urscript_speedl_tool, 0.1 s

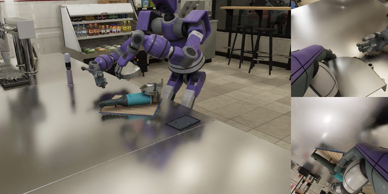R -277 460 1587, 42 -35 -83, 17 94 -31, 24, tips 15 27 125, 24 67 125, 7 67 125, -10 40 66. L -116 387 1503, 13 86 50, 88 -33 33, 96, tips 16 14 121, 21 -107 121, 4 -107 126, -13 -105 123. Base. Camera 572, -1 34 94, 100 2 0

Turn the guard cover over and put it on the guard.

speedl(in_tool([0.000, 0.000, 0.000, 0.00, 0.00, 0.00]), a=5) # right
rq_move(190) # right
set_thumb([0.000, 0.000, 0.000]) # right
set_index([0.000, 0.000, 0.000]) # right
set_middle([0.000, 0.000, 0.000]) # right
set_ring([0.000, 0.000, 0.000]) # right
speedl(in_tool([-0.104, 0.118, 0.002, 0.09, -0.39, 0.75]), a=5) # left
rq_move(13) # left
set_thumb([0.000, 0.000, 0.000]) # left
set_index([0.000, 0.000, 0.000]) # left
set_middle([0.000, 0.000, 0.000]) # left
set_ring([0.000, 0.000, 0.000]) # left
set_base([0.000, 0.000, 0.00])
